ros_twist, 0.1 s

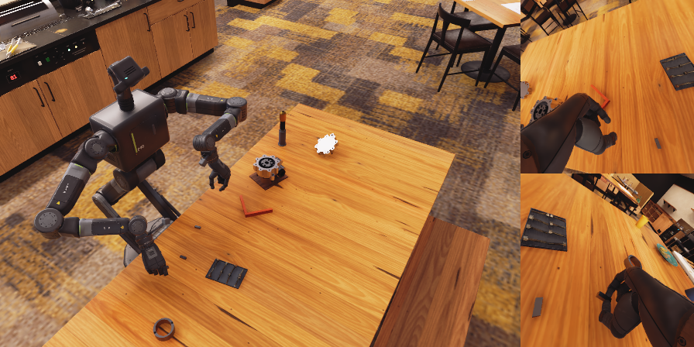R 447 -351 46, 4 5 -100, 90 -44 1, 0, tips 18 36 106, 19 55 108, 7 45 63, -10 43 56, -22 42 51. L 437 29 193, -21 -27 -94, -84 -45 31, 9, tips 15 -30 124, 15 -64 126, 6 -44 74, -10 -40 66, -21 -39 60. Base. Camera 1280 -868 1383, -42 61 -67, 84 55 -2

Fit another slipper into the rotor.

right_twist: {linear: {x: 0.060, y: 0.206, z: 0.002}, angular: {x: 0.23, y: -0.19, z: 0.12}}
right_gripper: {position: 0.000}
right_thumb: {thumb_x: 0.000, thumb_y: 0.000, thumb_z: 0.000}
right_index: {index_x: 0.000, index_y: 0.000, index_z: 0.000}
right_middle: {middle_x: 0.000, middle_y: 0.000, middle_z: 0.000}
right_ring: {ring_x: 0.000, ring_y: 0.000, ring_z: 0.000}
right_little: {little_x: 0.000, little_y: 0.000, little_z: 0.000}
left_twist: {linear: {x: 0.037, y: 0.073, z: 0.002}, angular: {x: -0.41, y: 0.26, z: 0.51}}
left_gripper: {position: 0.010}
left_thumb: {thumb_x: 0.000, thumb_y: 0.000, thumb_z: 0.000}
left_index: {index_x: 0.000, index_y: 0.000, index_z: 0.000}
left_middle: {middle_x: 0.000, middle_y: 0.000, middle_z: 0.000}
left_ring: {ring_x: 0.000, ring_y: 0.000, ring_z: 0.000}
left_little: {little_x: 0.000, little_y: 0.000, little_z: 0.000}
cmd_vel: {linear: {x: 0.000, y: 0.000}, angular: {z: 0.00}}
